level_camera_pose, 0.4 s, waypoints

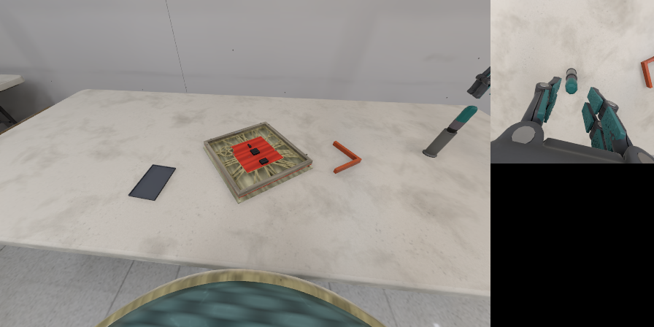R 762 237 563, -1 100 0, -96 -1 27, 50. Base. Head 6 44. Camera 1260, 0 70 71, 100 0 0
R691559391499600500404499527050 B500500500 E500500

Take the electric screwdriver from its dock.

R691564391500600500404500527050
